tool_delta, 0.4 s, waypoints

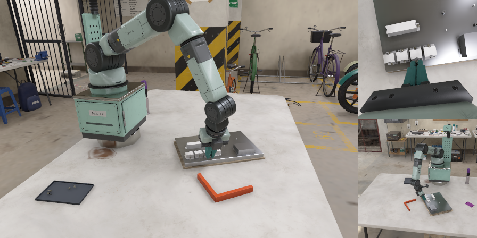R 102 465 804, -8 92 38, 98 0 20, 6. Camera 1271, -1 37 93, 100 2 0

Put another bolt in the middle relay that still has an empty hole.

R501500503500500500497
